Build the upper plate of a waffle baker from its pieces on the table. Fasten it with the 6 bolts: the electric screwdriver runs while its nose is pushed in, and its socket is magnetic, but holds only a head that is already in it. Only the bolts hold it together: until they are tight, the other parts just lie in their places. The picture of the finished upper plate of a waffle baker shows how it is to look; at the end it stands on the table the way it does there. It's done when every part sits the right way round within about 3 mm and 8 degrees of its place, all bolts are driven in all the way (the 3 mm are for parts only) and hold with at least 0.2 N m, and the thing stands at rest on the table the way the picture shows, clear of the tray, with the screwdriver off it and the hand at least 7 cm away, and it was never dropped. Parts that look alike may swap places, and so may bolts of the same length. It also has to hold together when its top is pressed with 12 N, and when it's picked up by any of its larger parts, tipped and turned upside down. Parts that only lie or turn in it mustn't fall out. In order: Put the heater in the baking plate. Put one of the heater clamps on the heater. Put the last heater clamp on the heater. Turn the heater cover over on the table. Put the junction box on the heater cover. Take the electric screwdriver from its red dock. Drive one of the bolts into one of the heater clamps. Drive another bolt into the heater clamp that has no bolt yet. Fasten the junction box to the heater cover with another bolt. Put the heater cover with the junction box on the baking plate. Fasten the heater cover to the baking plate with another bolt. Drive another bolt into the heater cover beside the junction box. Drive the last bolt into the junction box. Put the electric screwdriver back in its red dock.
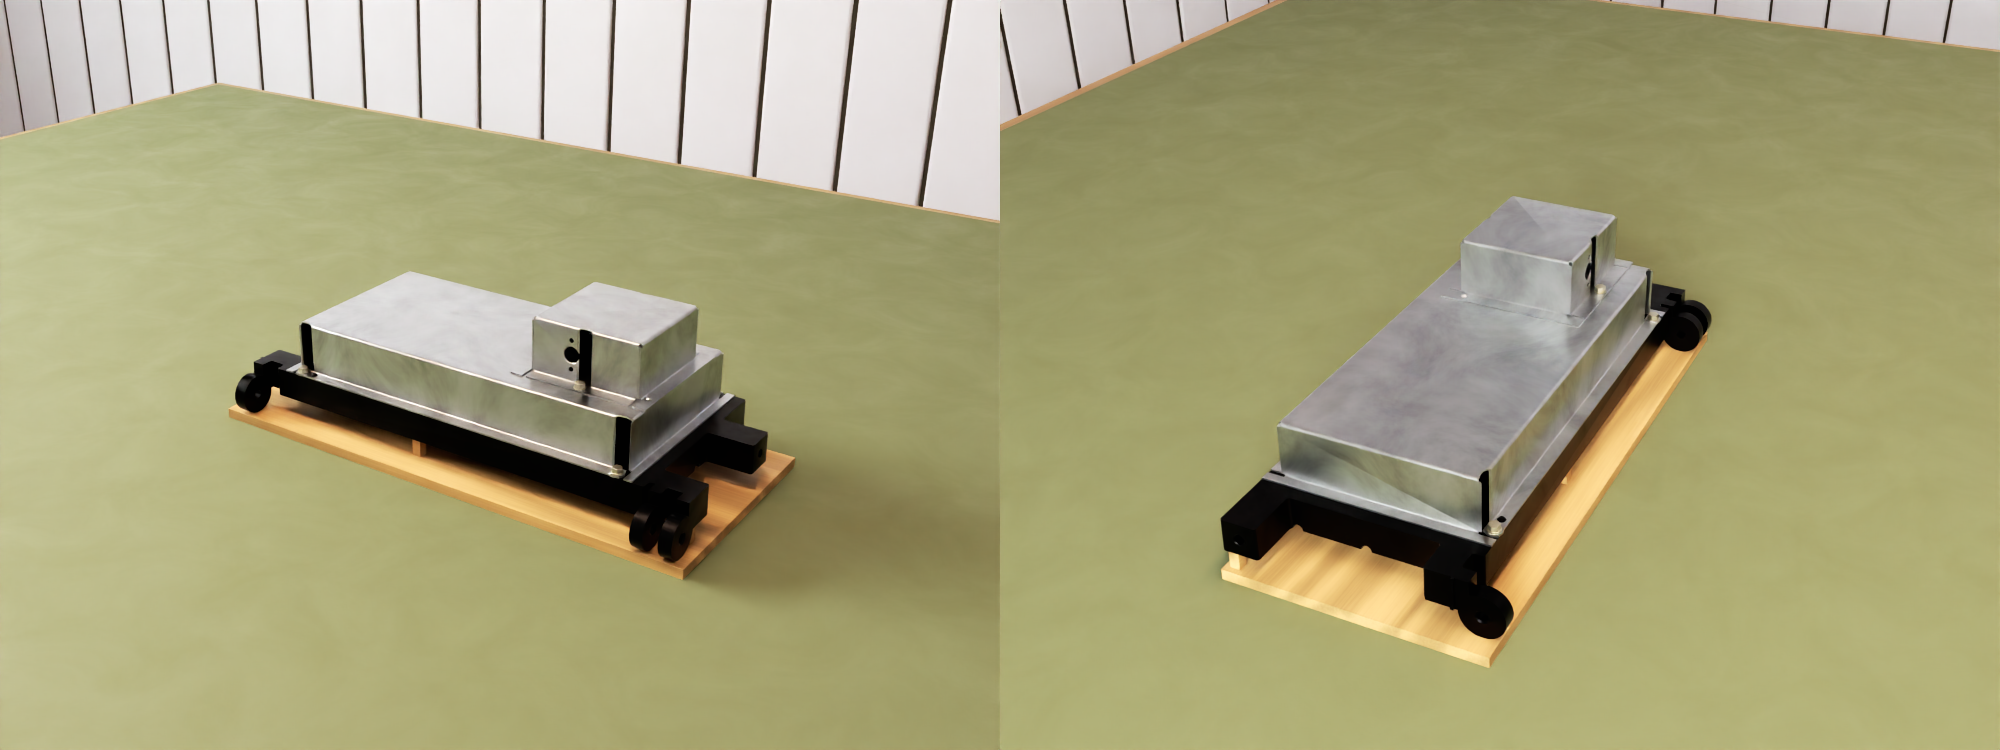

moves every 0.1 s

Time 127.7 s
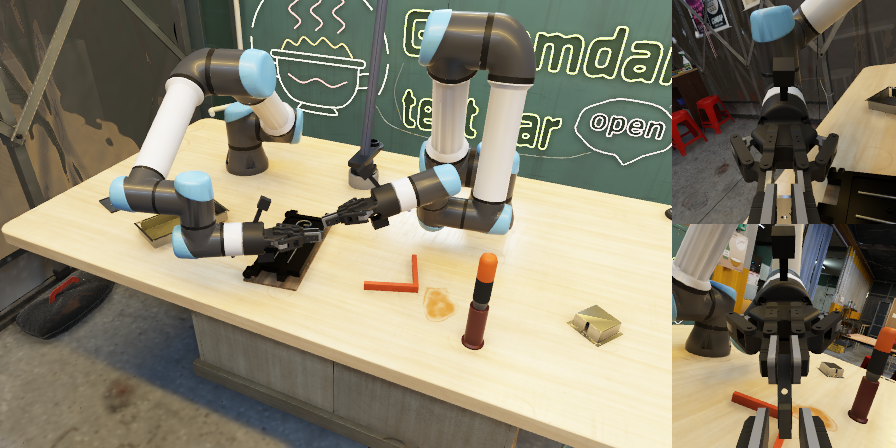C533 R485664492599503514514476404019 L493656495405525479486525596009

hold
R501500500
R500500500500500500480
R500500500
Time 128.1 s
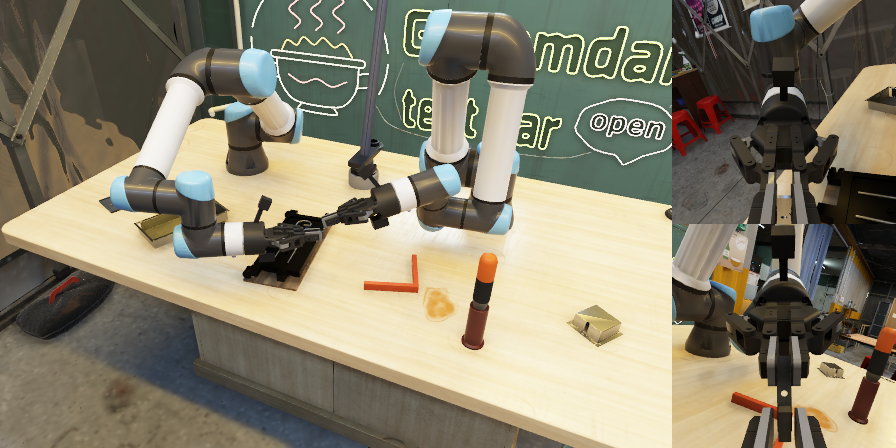C533 R485664492599503514514476404007 L493656495405525480486525596009

hold
hold
hold
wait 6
L500500500500500500514
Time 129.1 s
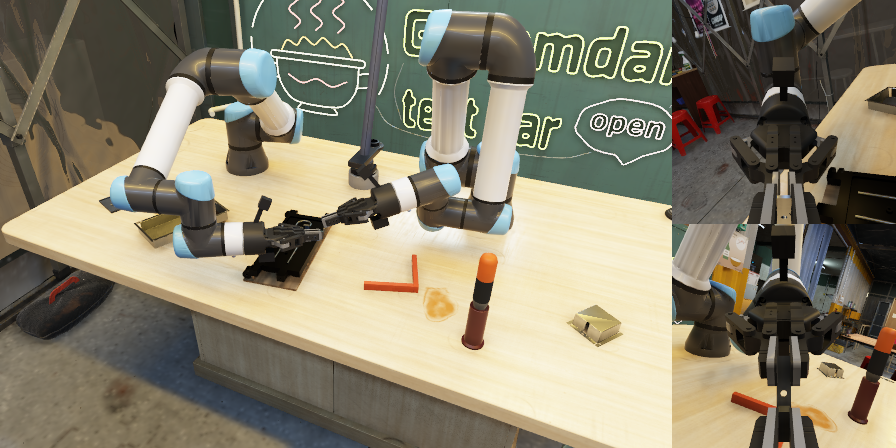C533 R485664492599503514514476404006 L493656495405525480486525596009

L500500500500500500512
R500500500
hold
hold
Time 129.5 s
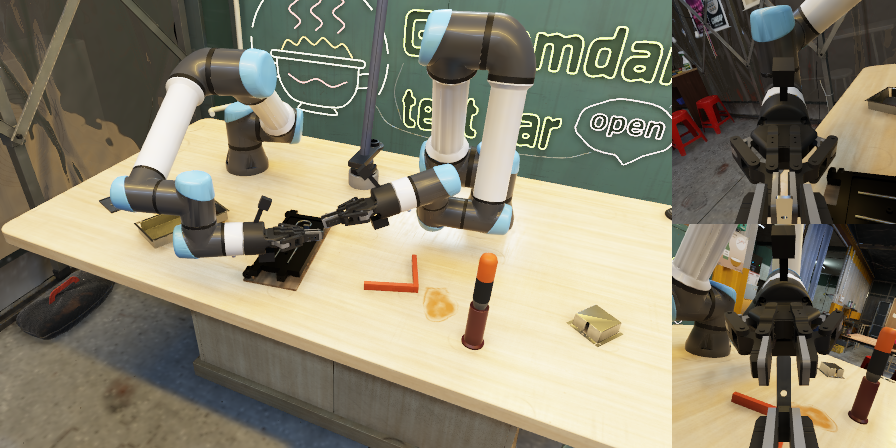C533 R485664492599503514514476404006 L493656495405525480486525596021

L501500500
L504500500
R499500499 L507499500
R496500499499500500500 L512497500501500499500
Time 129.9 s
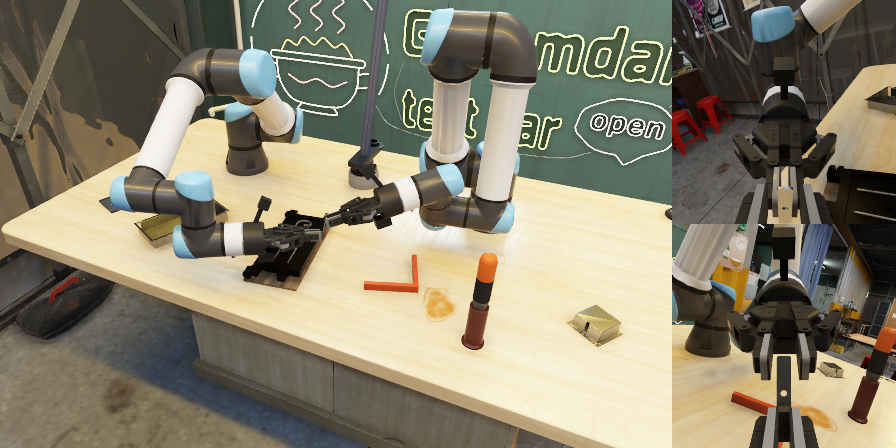C533 R485664492599503514514476404006 L495656495405525480486525596021

R491500500498500501500 L518496500503499498500
R488502502493499504500 L520496498507498495500
R486504503485498508500 L519497493511497491500
R488506505478496512500 L515499489515495488500
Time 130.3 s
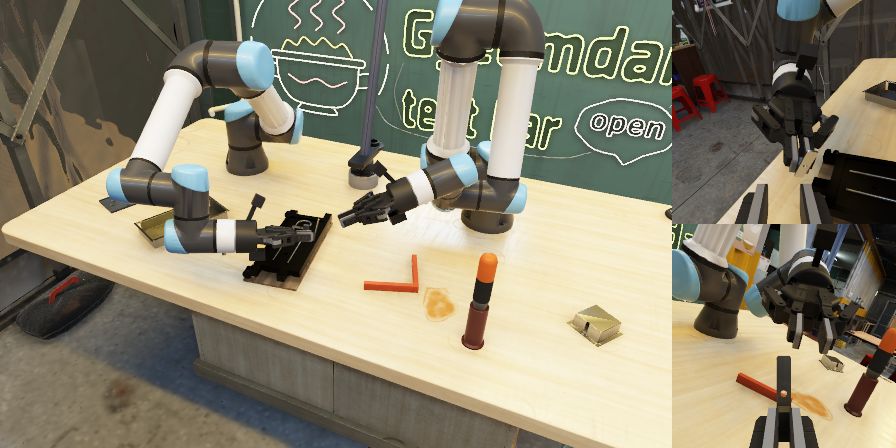C533 R480666493598512515519462410006 L503655493409535480484514598021

R492507508472494516500 L512501486518493485500
R495507510470491518500 L510502484520491482500
R495506512469489518500 L509500482521489480500
R495507513469487518500 L511499483522486478500
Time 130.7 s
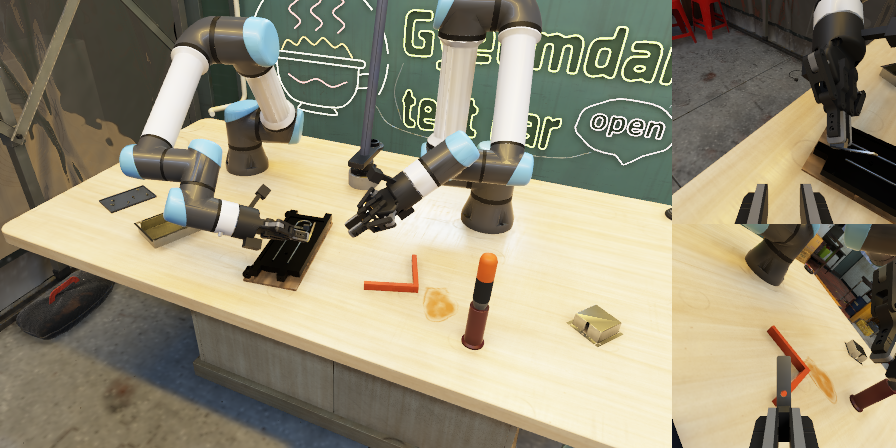C533 R477669497589543517543434438006 L507655485423562484472490595021

R496507512471485517500 L515500486521484477500
R497507511472482517500 L518499488520482476500
R497508511474480518500 L519499490518481476500
R497509511475478518500 L521499493516480476500
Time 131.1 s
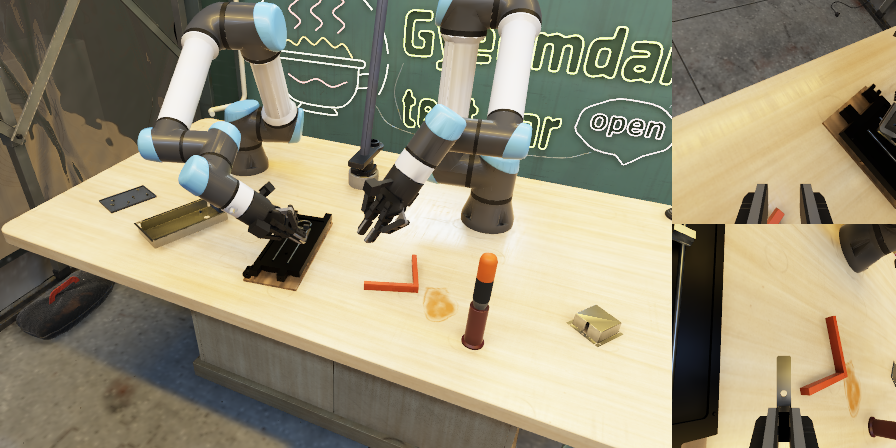C533 R475672502570570516572432483006 L515656481452587489443478579021

R497509512477476518500 L523501495515480476500
R497509512479474518500 L523502497513480477500
R497508512481473518500 L523502499510481478500
R496508511483472518500 L521501500508483480500
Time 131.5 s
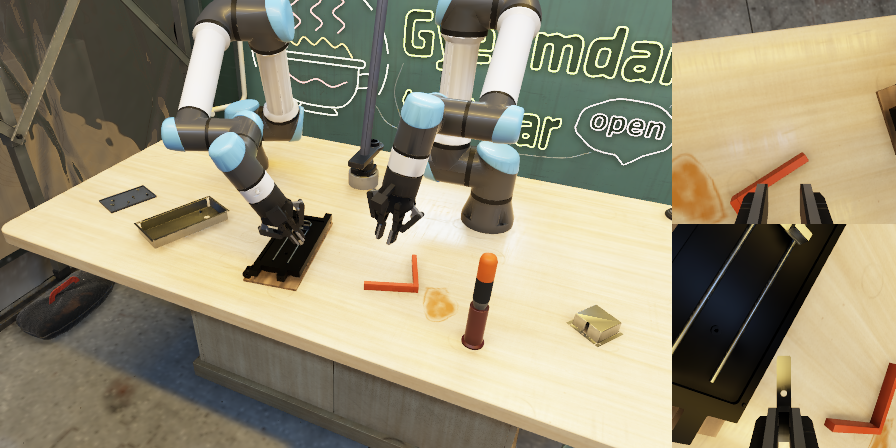C533 R474676507543589514583454532006 L526656480484599497417488555021

R495508511485471518500 L517500499505485483500
R495508511488470518500 L511500499503490487500
R496506512490469519500 L506500499502494492500
R496507512492468519500
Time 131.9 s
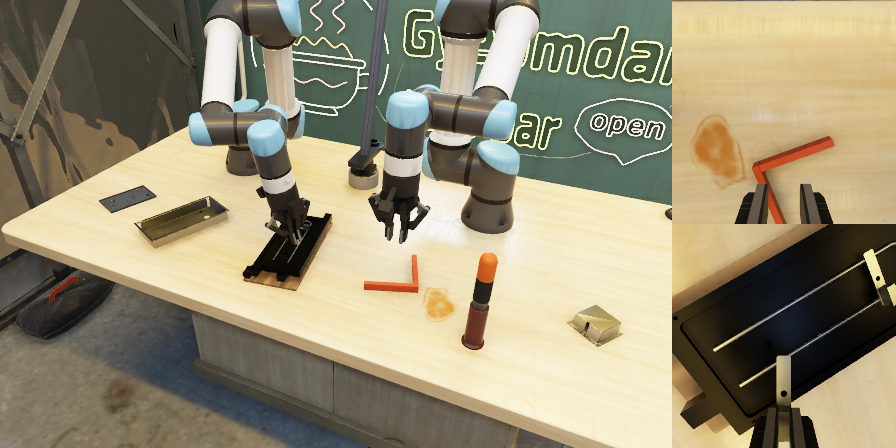C533 R472679512512599510567484573006 L530656480499600501410499543021

R496509512495470519500 L500501499500499499500
R496510510498472518500
R496510509499474516500
R497509507500481512500
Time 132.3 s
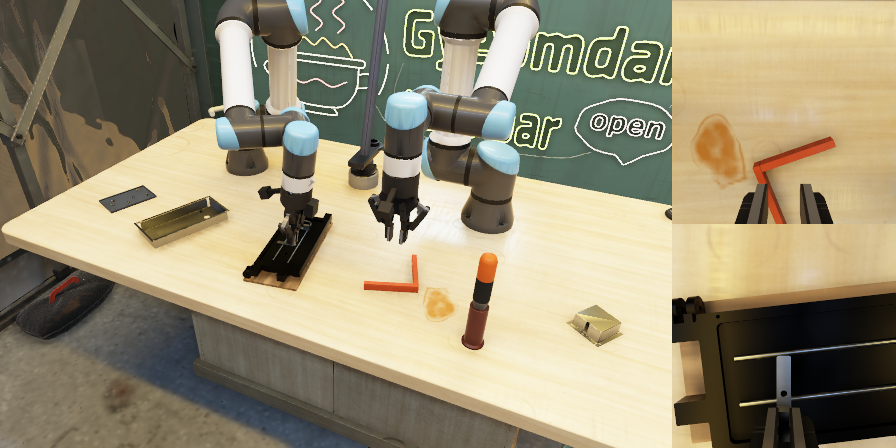C533 R470683516485599506535499594006 L530657480500600500410500543021

R499507505500489508500
R501505502501495504500
hold
R501501500
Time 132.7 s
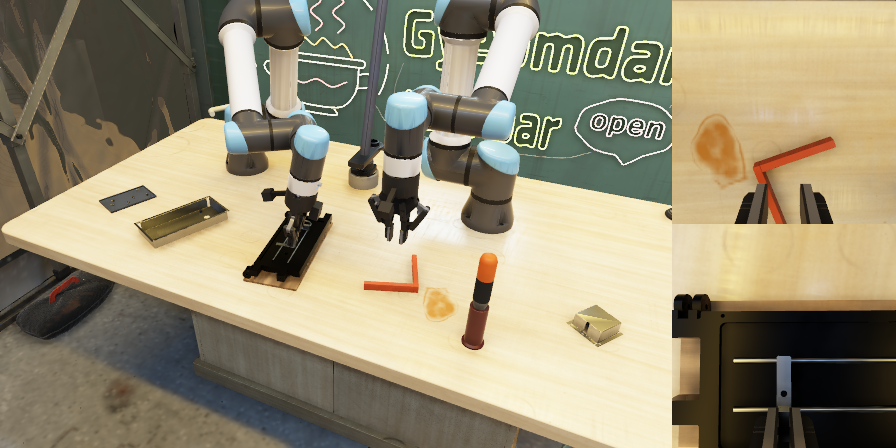C533 R470685517480598506528500596006 L530657480500600500410500543021

hold
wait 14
R500501500
R499502500
R499505500500499500500
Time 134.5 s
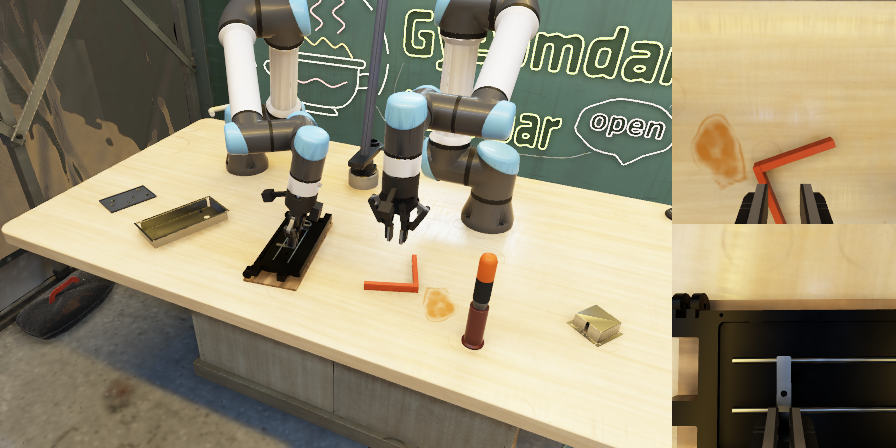C533 R470686517480598506528500596006 L530657480500600500410500543021

R500508500
R500509500
R500507500
R499505500
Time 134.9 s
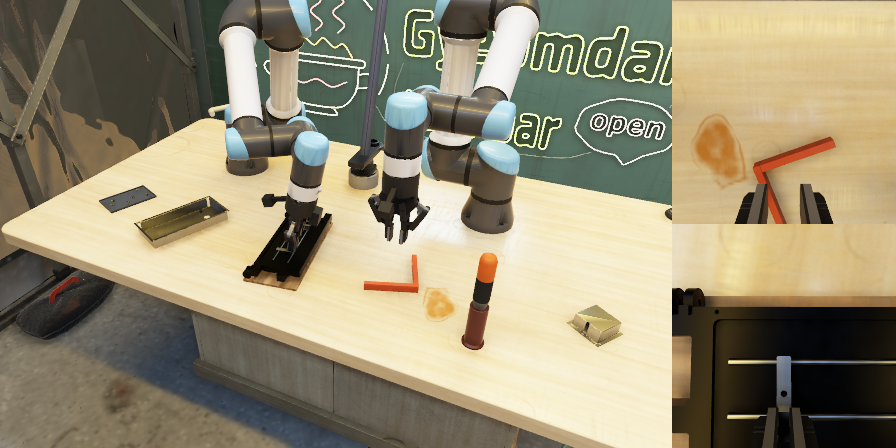C533 R470689517480598506528500596006 L530657480500600500410500543021

R499504500
R500502500
R500500500500500500514
R500499500500500500510
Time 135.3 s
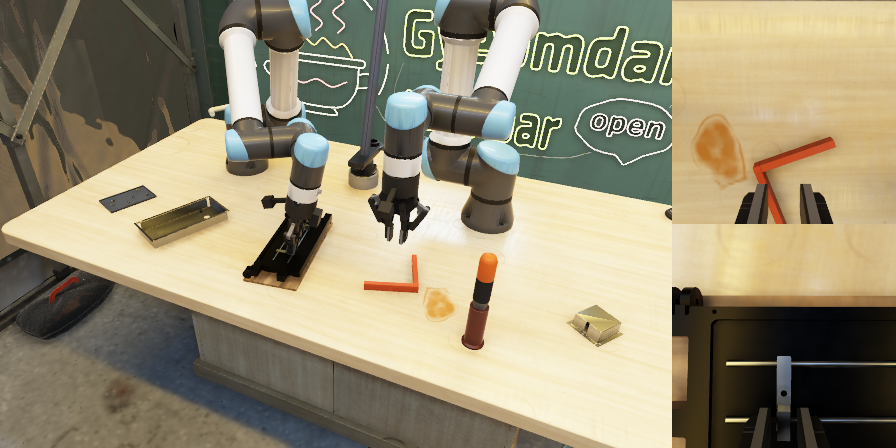C533 R469690517480598506528500596021 L530657480500600500410500543021

hold
hold
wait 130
R500499500
R500494500
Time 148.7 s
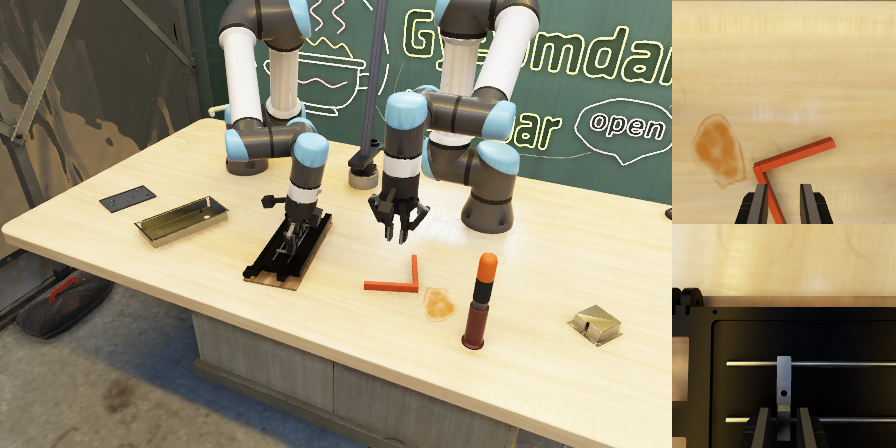C533 R469690517480598506528500596016 L530657480500600500410500543021

R499487501500499500500
R493484503501497500500
R483484506504493500500
R473489511506489500507
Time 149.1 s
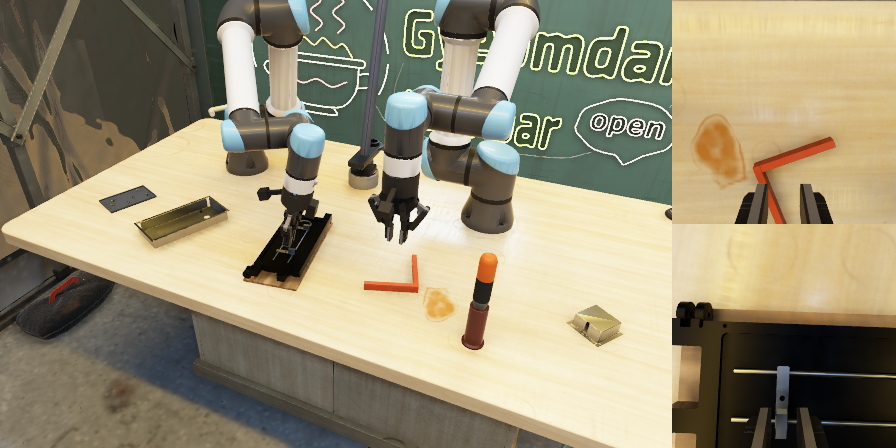C533 R466684518479598507522498597016 L530657480500600500410500543021

R464495516508485500500
R458499520509483499500
R455500521509483499500
R453500521509482499500
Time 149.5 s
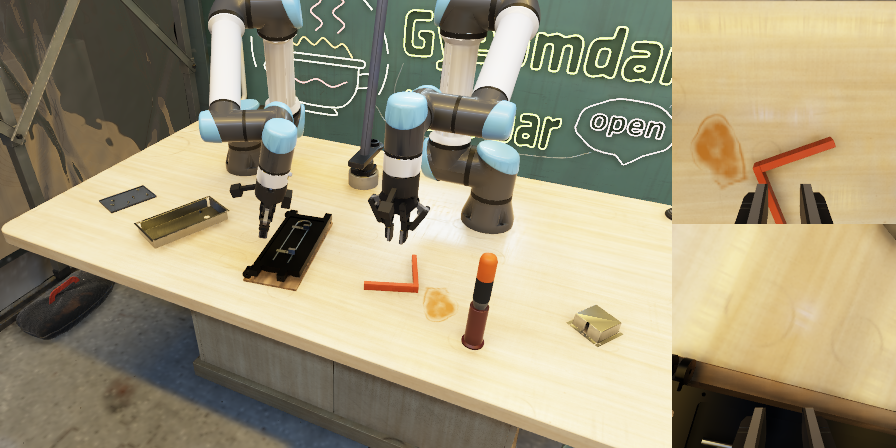C533 R448682526478597513498486599023 L530657480500600500410499543021

R455500520510482499500
R455500520510483499500
R453501520510483498500
R453501520510483498500
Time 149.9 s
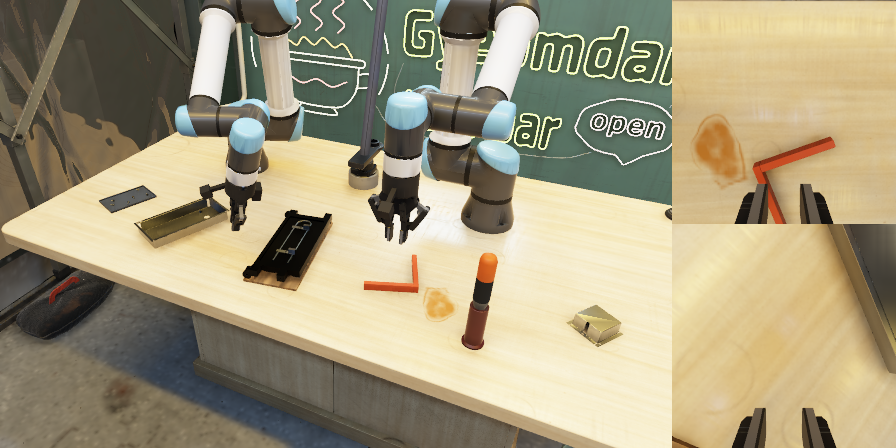C533 R428683535477595521472473592023 L530657480500600500410499543021

R452501521510483497500
R454502520510483497500
R455502519509484497500
R461503517508487498500
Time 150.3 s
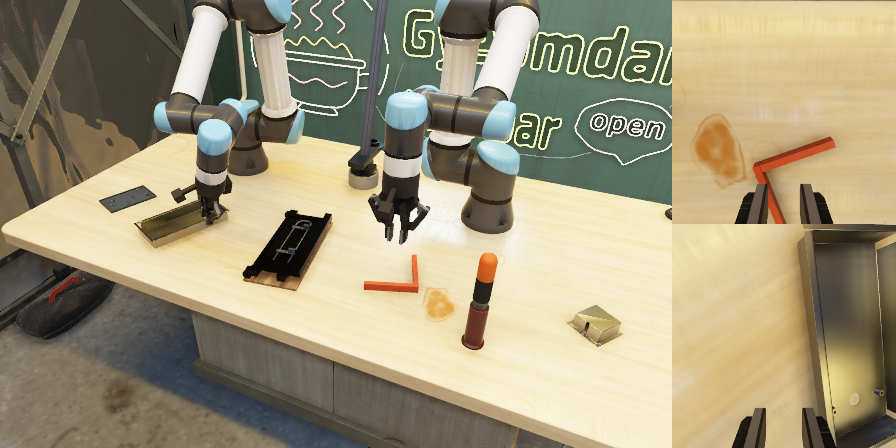C533 R408683544475593528448463577023 L530657480500600500410499543021

R471505513506490499500
R483505507504494499500
R493504503
hold
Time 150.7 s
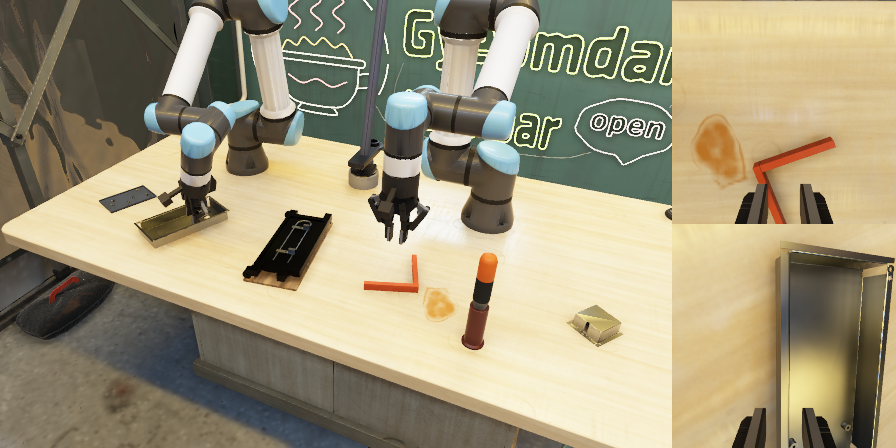C533 R399685548475591532440460569023 L530657480500600500410500543021

R500501500500500501500
hold
hold
hold
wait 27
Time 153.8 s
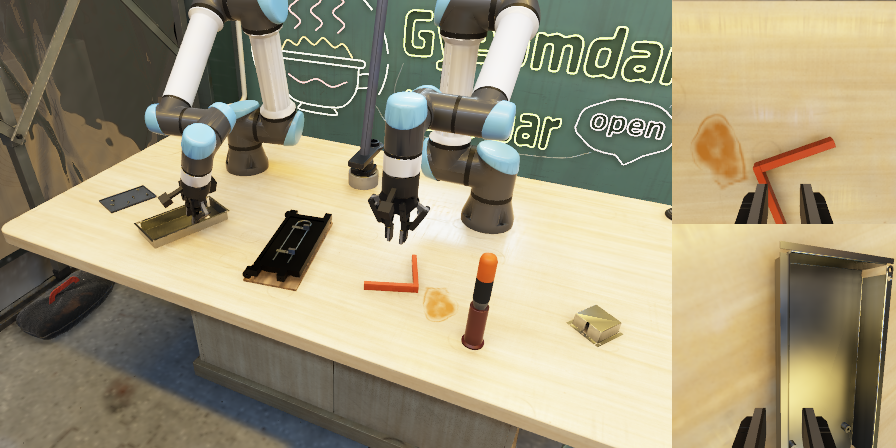C533 R399686548474591532440459569023 L530657480500600500410500543021

R499502501
R498505502
R496511504
R494518507
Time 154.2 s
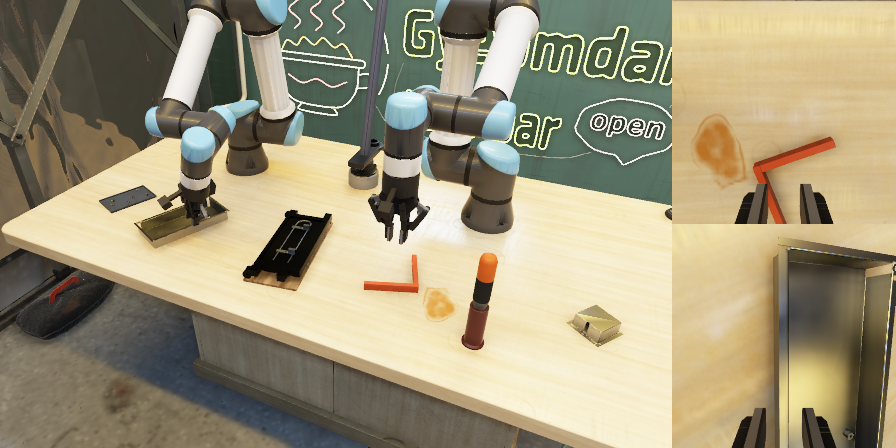C533 R398689549474591532440459569023 L530657480500600500410500543021

R494520508
R495518507500499500500
R496512504
R498506502
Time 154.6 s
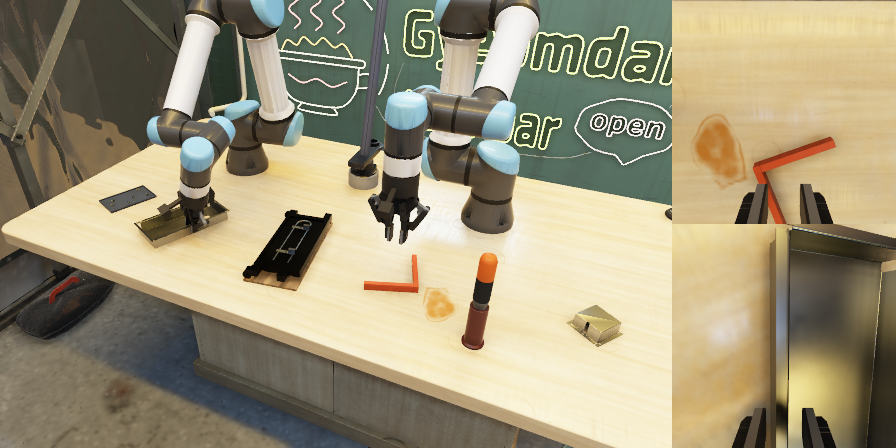C533 R396696551474591532440459569023 L530657480500600500410500543021

R499502501
hold
hold
R501500500500500500476
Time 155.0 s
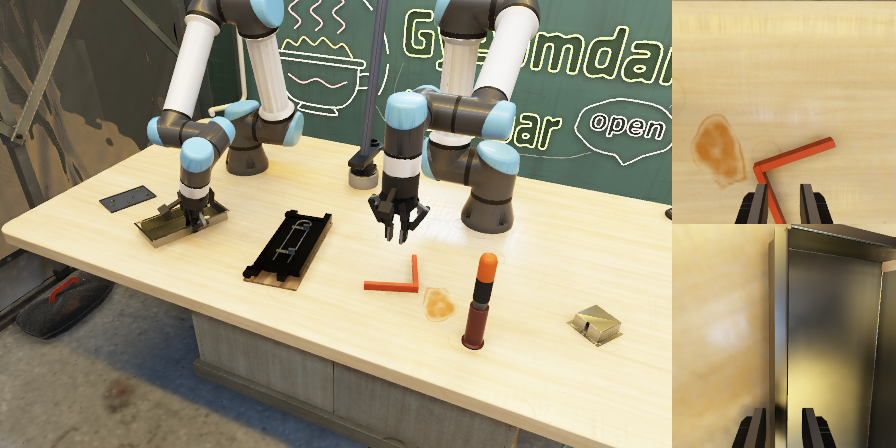C533 R396696552474591531440459569023 L530657480500600500410500543021

hold
hold
hold
hold
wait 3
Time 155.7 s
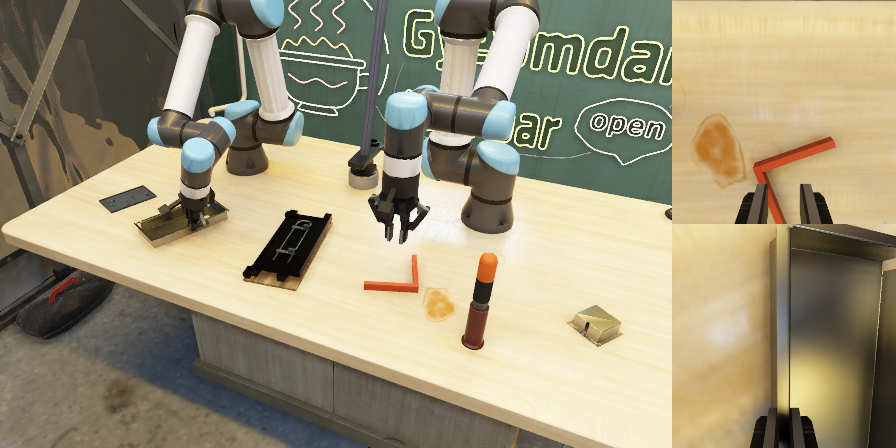C533 R396696552473591532440459569006 L530657480500600500410500543021

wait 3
R500499500
R499497500
R500491499
R501484498500501500500
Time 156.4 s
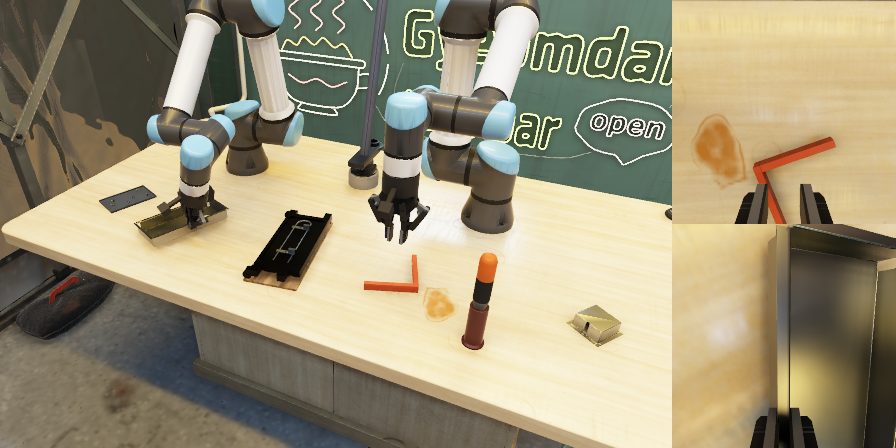C533 R396694552474591531440459569006 L530657480500600500410500543021

R501481495500504500500
R500482491500507501500
R500491486501511501500
R500501481501513500500
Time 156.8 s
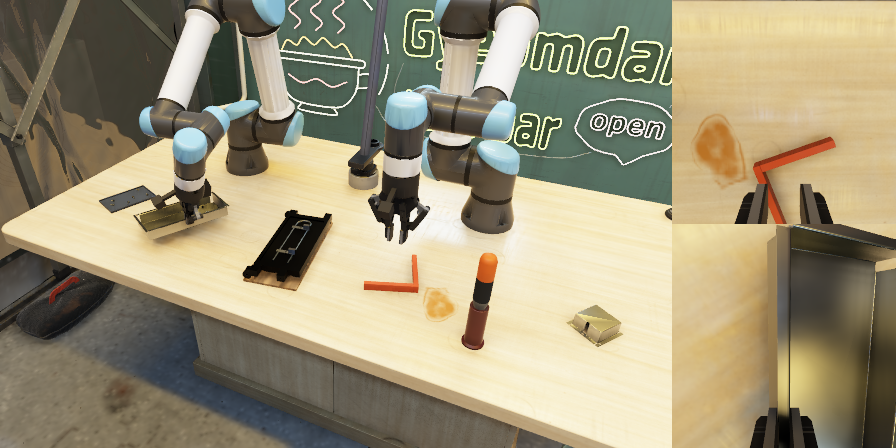C533 R396688547478591534450459576006 L530657480500600500410500543021

R500510483501512500500
R500512487500509500500
R500511492500506501500
R500509495500503501500
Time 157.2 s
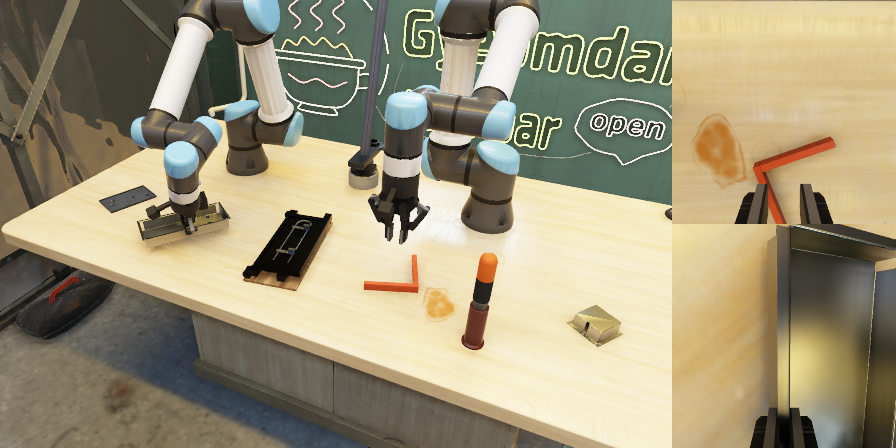C533 R396694542482591537460459582006 L530657480500600500410500543021

R500507497
R500506498
R500504499
R500502499
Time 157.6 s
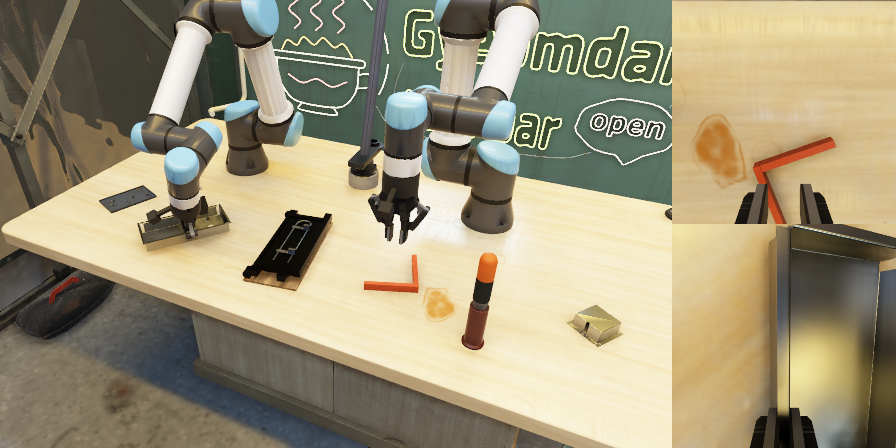C533 R396696541482591538460458582006 L530657480500600500410500543021

hold
hold
hold
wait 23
R500500500500500499518
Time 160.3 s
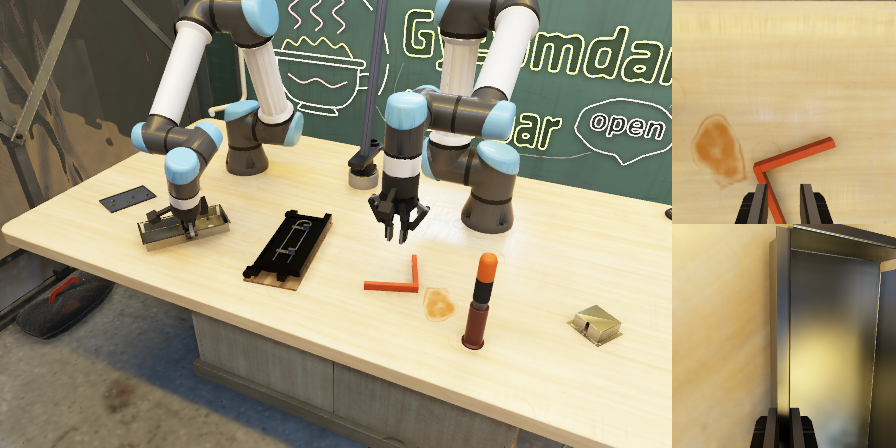C533 R396696541482591537460459582006 L530657480500600500410500543021

R500501500
hold
hold
R500500500
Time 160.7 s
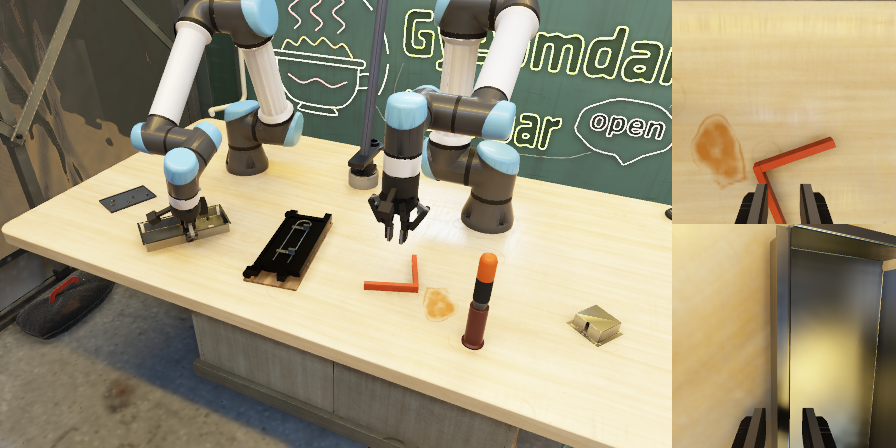C533 R396696541483591537460459582024 L530657480500600500410500543021

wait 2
R501497499
R501492497
R503486496498502501500
R507480496497505503500
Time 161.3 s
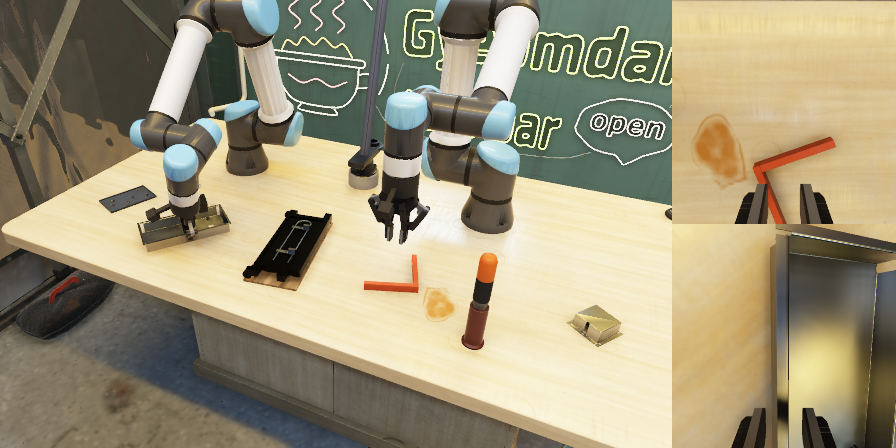C533 R397693540483591537461460583024 L530657480500600500410500543021

R511479500494511506500
R514485508489518509500
R515491516486523510500
R515496520484527511500
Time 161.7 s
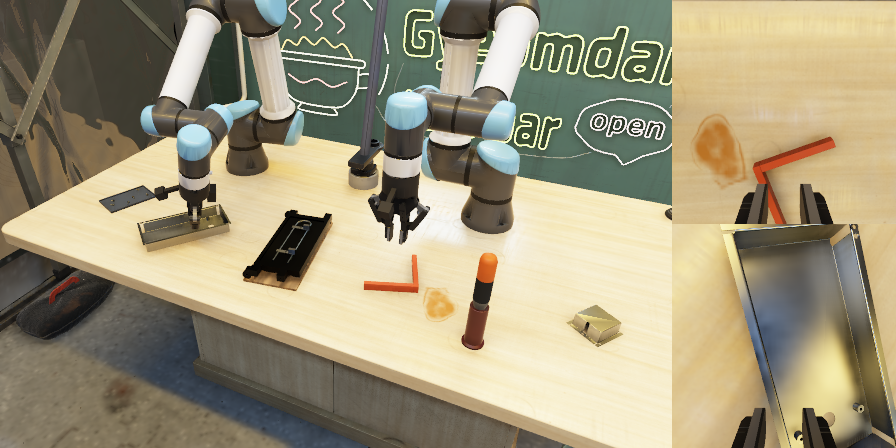C533 R403686543479594527487470594024 L530657480500600500410500543021

R515497522482530510500
R517497523481530509500
R517497523481529508500
R516497523480530507500
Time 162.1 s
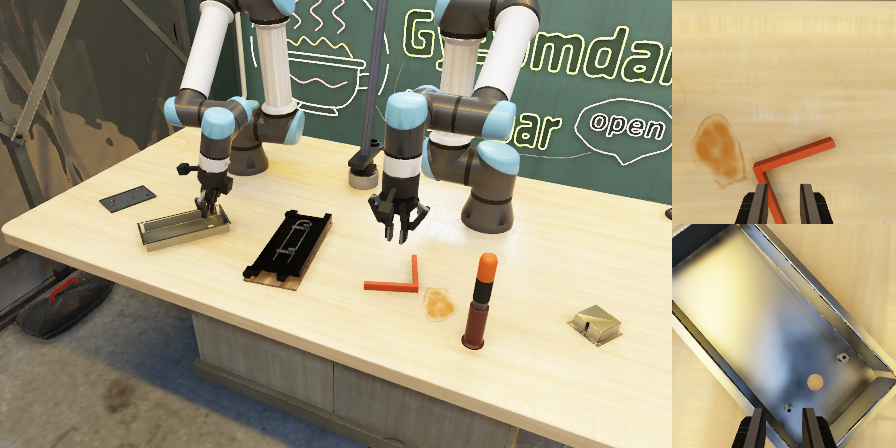C533 R410685553475596511534498594024 L530657480500600501410499543021

R515497524480530505500
R516498524480530503500
R516500524480529501500
R514502521481527500500
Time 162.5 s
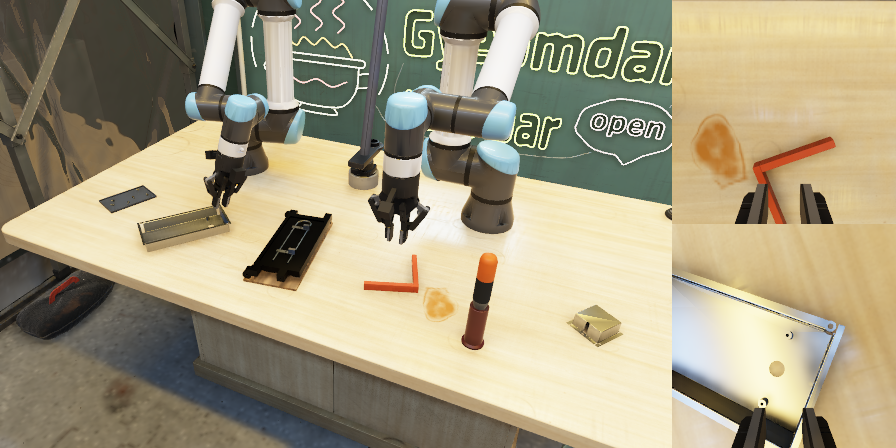C533 R417684563470595493570527566024 L530657480500600500410499543021

R511504516485522500500
R507505511489516499500
R503504506494509499500
R500503502
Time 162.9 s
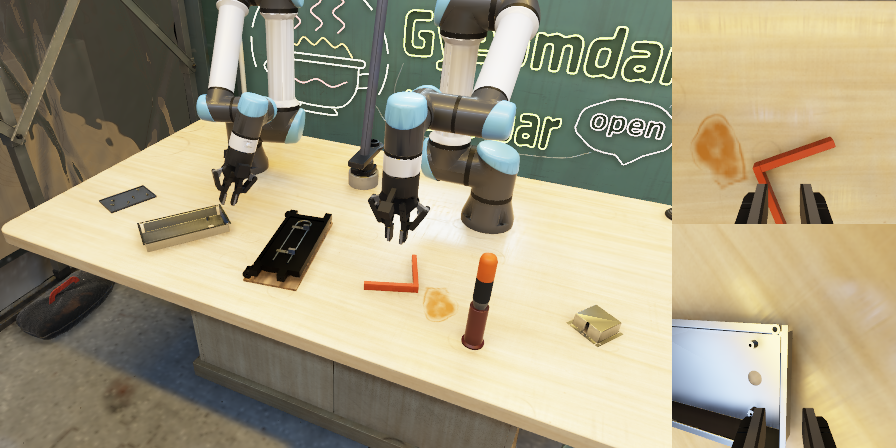C533 R420685568468594484584535541024 L530657480500600500410500543021

R499501499499501500500
hold
R500500500
hold
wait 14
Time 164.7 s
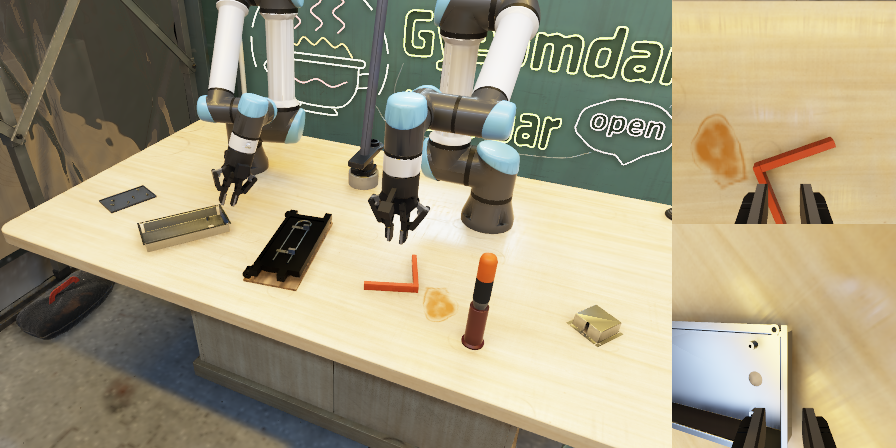C533 R420686568468593484584536540024 L530657480500600500410500543021

R500502500
R499504499
R497510497501500500500
R495518496
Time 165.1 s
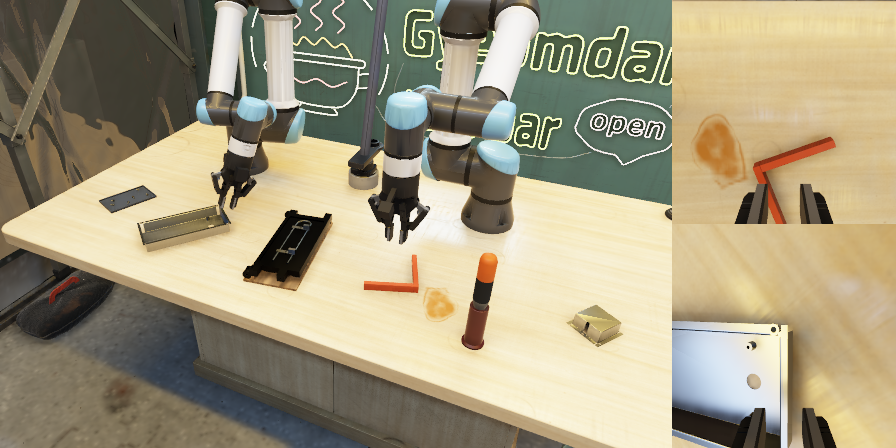C533 R419689567468594484584535540024 L530657480500600500410500543021

R493520496
R493518497
R495512498
R498507500
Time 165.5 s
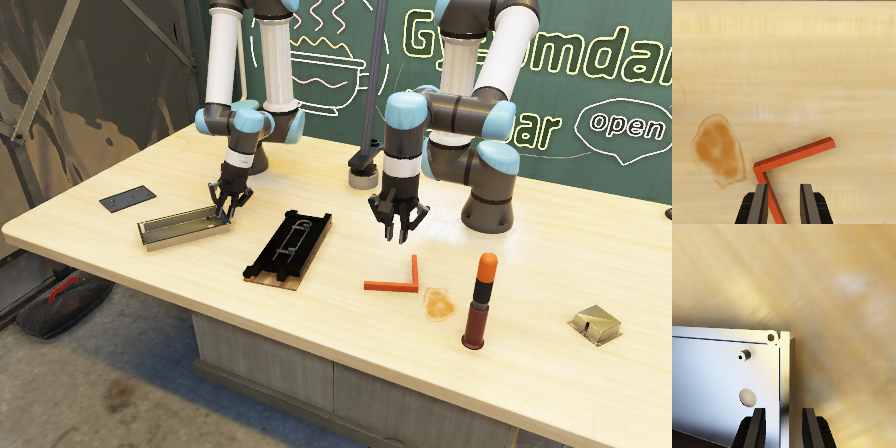C533 R416696566468594485585535540024 L530657480500600500410500543021

hold
hold
hold
R500500500500500500476
hold
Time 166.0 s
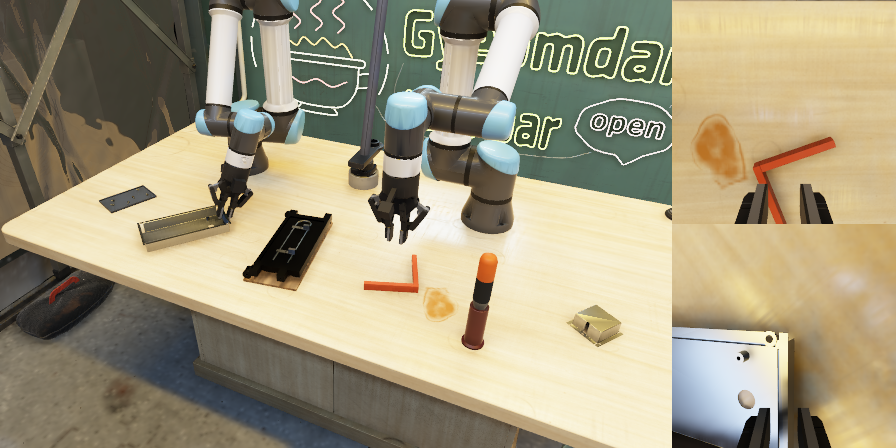C533 R416696566468593484584535540005 L530657480500600500410500543021

hold
hold
hold
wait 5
R499500500
